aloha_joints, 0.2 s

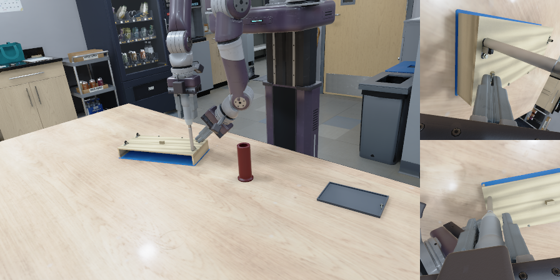R joints -28 54 35 68 -1 22 4, 445 12 174, 2 0 -100, 43 -90 1, 36. L joints -8 85 29 78 128 54 78, 392 -4 67, 28 -69 -67, 24 -62 74, 2. Torso joints 907. Base. Camera 1031 804 487, -59 -70 -39, -73 67 -10
[-0.148, 1.479, 0.500, 1.358, 2.238, 0.946, 1.354, 0.02, -0.485, 0.942, 0.605, 1.188, -0.021, 0.380, 0.061, 0.38, 0.907, 0.000, 0.000, 0.000]

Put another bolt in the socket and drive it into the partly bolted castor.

[-0.147, 1.479, 0.500, 1.358, 2.238, 0.946, 1.354, 0.00, -0.486, 0.947, 0.606, 1.185, -0.023, 0.379, 0.064, 0.00, 0.907, 0.000, 0.000, 0.000]
